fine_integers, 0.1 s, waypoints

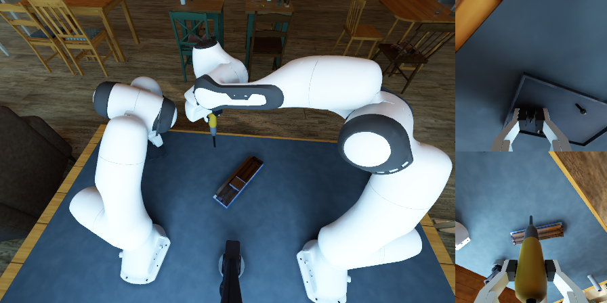R 482 123 353, 0 0 -100, 68 -73 0, 34. L 590 514 15, 0 0 -100, -59 -81 0, 10. Camera -87 7 904, 58 5 -81, 9 -100 0
48173,12324,35337,-29210,-11562,0,3402,59033,51417,1531,29819,-9798,-14,1018

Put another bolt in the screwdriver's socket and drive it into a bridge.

48182,12327,35443,-29145,-11694,14,0,58987,51501,2153,29857,-9698,0,1019
